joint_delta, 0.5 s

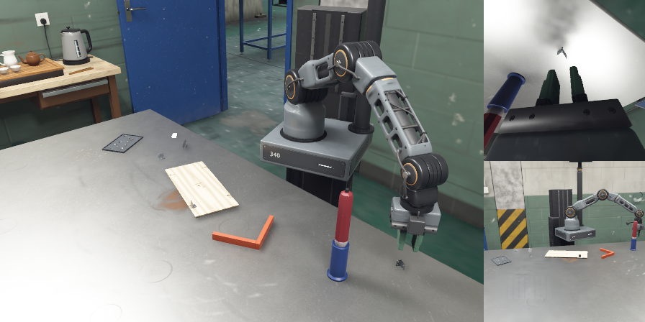R joints -46 55 68 0 56 31, 459 416 846, 0 -1 -100, -27 96 -1, 21. Torso joints 480. Base. Camera 1324 462 1477, -77 -43 -47, -48 88 -2

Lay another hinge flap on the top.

R503561446501492301500 B500500500
